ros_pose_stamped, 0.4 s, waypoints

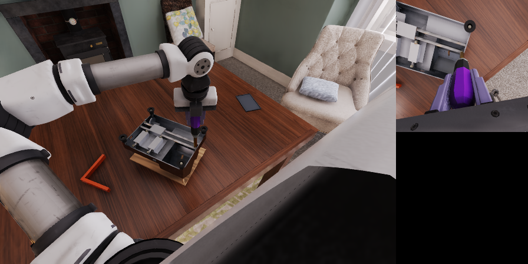R 577 -273 290, 13 -8 -99, -51 -86 0, 29. Base. Head -35 48. Camera 235 -45 694, 55 -38 -74, -57 -82 0
pose: {position: {x: 0.5770, y: -0.2731, z: 0.2904}, orientation: {x: 0.961, y: -0.266, z: 0.075, w: 0.021}}
gripper: {position: 0.0288}
base: {forward: 0.0000, left: 0.0000, turn_left: 0.000}
head: {pan: -0.608, tilt: 0.839}

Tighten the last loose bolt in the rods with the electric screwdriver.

pose: {position: {x: 0.5785, y: -0.2729, z: 0.2833}, orientation: {x: 0.961, y: -0.267, z: 0.076, w: 0.021}}
gripper: {position: 0.0170}
base: {forward: -0.0001, left: -0.0002, turn_left: 0.000}
